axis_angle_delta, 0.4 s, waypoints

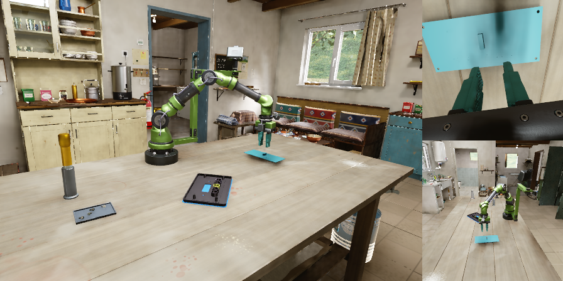R 299 441 96, -1 7 -100, 99 15 0, 32. Camera 1120 -569 438, -76 60 -25, 61 79 3

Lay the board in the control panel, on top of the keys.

position: -2.0 3.6 -0.6; rotation: -0.74 -0.13 -0.66 5.2; gripper: 2.6
